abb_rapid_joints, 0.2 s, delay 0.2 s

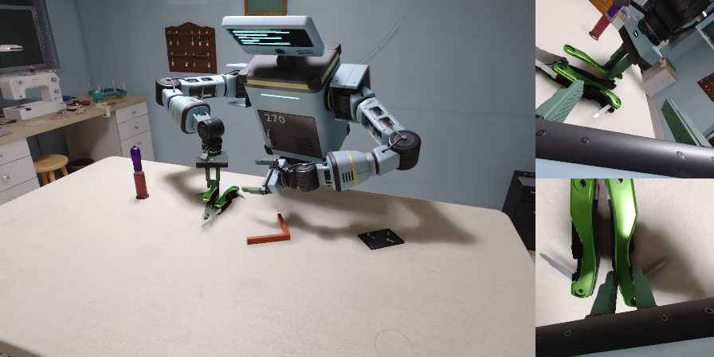R joints 121 28 -107 106 -93 75 -138, 469 -105 63, 1 -2 -100, 59 -81 2, 22. L joints 90 52 -86 108 -23 31 -65, 449 54 125, 0 -98 -19, -85 -10 52, 109. Torso joints 382. Base. Camera 1366 670 601, -78 -47 -40, -52 86 0
T_ROB_R: MoveAbsJ [121.4,28.1,-107.3,105.9,-93.1,75.1,-137.9], vmax, fine, tool0;
T_ROB_R: g_MoveTo 21.6;
T_ROB_L: MoveAbsJ [89.5,52.2,-86.3,108.4,-23.4,31.0,-64.6], vmax, fine, tool0;
T_ROB_L: g_MoveTo 108.6;
Set_torso [381.6];
Set_base [0.0,0.0,0.0];

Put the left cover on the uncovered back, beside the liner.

T_ROB_R: MoveAbsJ [119.5,26.9,-108.1,104.9,-95.0,73.9,-137.2], vmax, fine, tool0;
T_ROB_R: g_MoveTo 0.0;
T_ROB_L: MoveAbsJ [89.6,52.2,-86.3,108.4,-23.4,30.9,-64.5], vmax, fine, tool0;
